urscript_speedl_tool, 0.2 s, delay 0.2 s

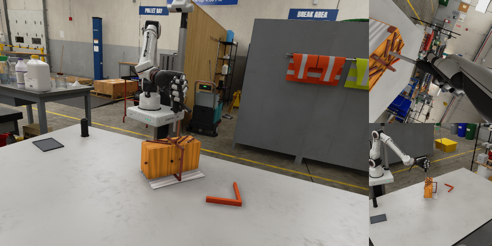R -11 176 831, 16 34 -93, 99 0 17, 0, tips 92 136 113, 31 50 89, 8 51 78, -17 52 67, -42 62 70. Base. Camera 503, 3 30 95, 100 -10 0

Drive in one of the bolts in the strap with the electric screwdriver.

speedl(in_tool([0.010, -0.042, 0.010, 0.02, 0.02, 0.01]), a=5)
rq_move(254)
set_thumb([0.000, 0.000, 0.000])
set_index([0.000, 0.000, 0.000])
set_middle([0.000, 0.000, 0.000])
set_ring([0.000, 0.000, 0.000])
set_little([0.000, 0.000, 0.000])
set_base([0.000, 0.000, 0.00])
